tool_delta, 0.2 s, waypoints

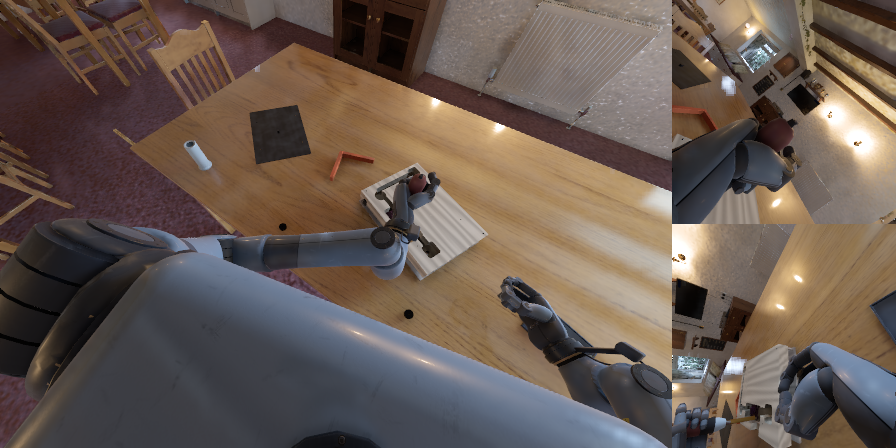R 378 526 123, -75 -1 66, 54 56 62, 0, tips 18 39 107, 24 50 109, 6 43 72, -13 41 64. L 233 428 333, 90 -4 43, 43 2 -90, 0, tips 39 -59 105, 24 -37 71, 6 -35 69, -12 -32 64. Base. Head 21 62. Camera 647, 0 88 47, 100 0 0

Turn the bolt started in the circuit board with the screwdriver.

R500500500t500500500i500500500m500500499r500500500 L506504500492499499500t499496498i499493485m502488491r501489489
